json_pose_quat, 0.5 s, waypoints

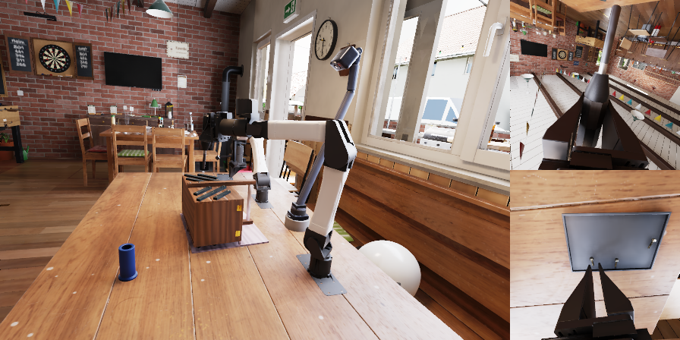R 151 -689 26, 1 -4 -100, 13 -99 4, 13. L 378 -58 347, 68 -73 -6, 73 68 -3, 34. Camera 474 923 483, -28 -93 -24, -96 27 7
{"right": {"position": [0.151, -0.689, 0.026], "rotation": [0.018, 0.998, 0.064, 0.002], "gripper": 0.013}, "left": {"position": [0.378, -0.058, 0.347], "rotation": [0.623, 0.281, 0.672, -0.284], "gripper": 0.034}}

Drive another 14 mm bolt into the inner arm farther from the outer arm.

{"right": {"position": [0.150, -0.687, 0.016], "rotation": [0.004, 0.998, 0.067, 0.001]}, "left": {"gripper": 0.023}}
